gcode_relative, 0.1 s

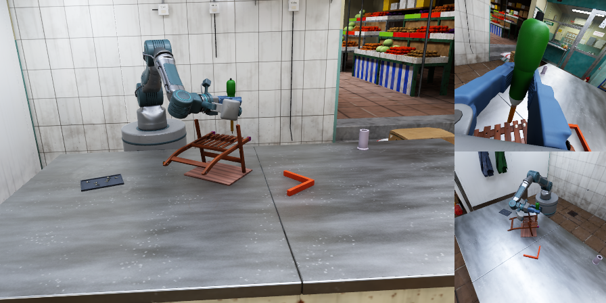R 547 417 268, -56 82 -10, 83 56 0, 25. Base. Camera 1924 324 534, -95 3 -32, 5 100 -3

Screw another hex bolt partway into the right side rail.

G91 G1 X1.1 Y-1.4 Z-2.0 A0.0 B0.0 C0.0 S0.0
